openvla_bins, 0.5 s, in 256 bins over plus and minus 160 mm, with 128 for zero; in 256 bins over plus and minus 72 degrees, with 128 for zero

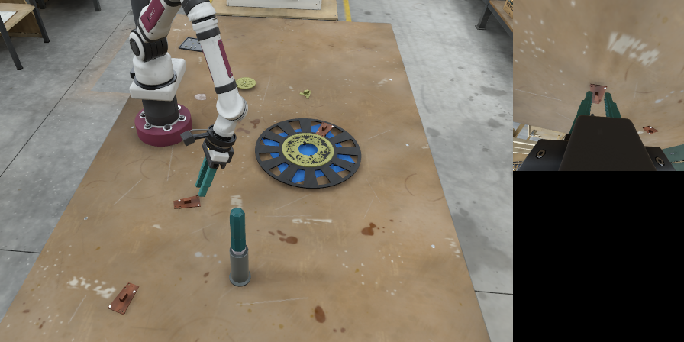R -140 42 1048, -36 75 56, 31 66 -69, 23. Camera 1563, 0 -72 -69

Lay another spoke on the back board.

108 138 132 128 132 133 72
